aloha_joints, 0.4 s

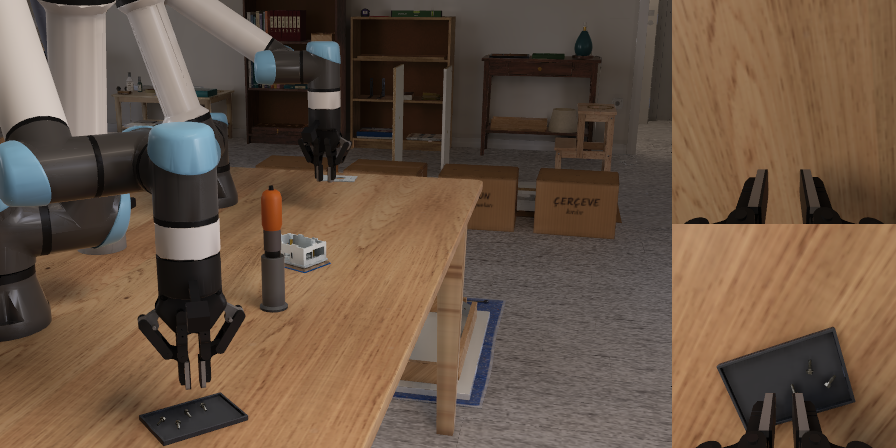R joints -43 11 121 132 90 17, 496 -641 76, 0 1 -100, -87 -50 0, 12. L joints -16 -17 142 124 89 -116, 382 370 108, 1 -1 -100, -98 17 -1, 22. Camera 911 -1527 524, -25 93 -27, 97 26 0
[-0.271, -0.305, 2.471, 2.164, 1.559, -2.017, 0.26, -0.755, 0.191, 2.120, 2.312, 1.572, 0.294, 0.14]

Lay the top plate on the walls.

[-0.602, -0.373, 2.513, 2.142, 1.569, -2.283, 0.26, -0.754, 0.191, 2.119, 2.311, 1.573, 0.295, 0.14]
